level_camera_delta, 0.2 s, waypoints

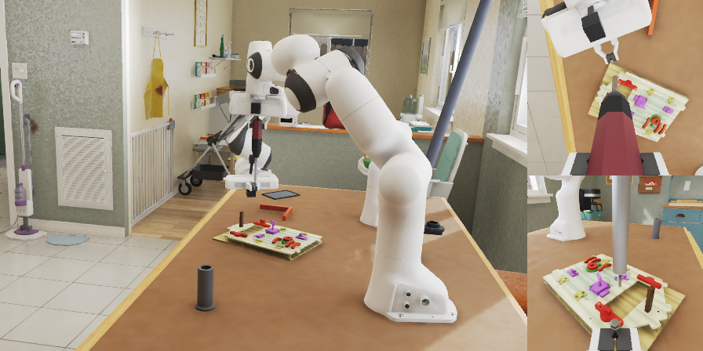R -15 460 1866, 18 9 -98, -98 0 -18, 2. L -12 222 1824, 0 100 2, 99 0 -16, 34. Camera 590, 1 22 98, 100 -4 0

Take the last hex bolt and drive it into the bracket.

R502500473500500501499 L500499500500500501466
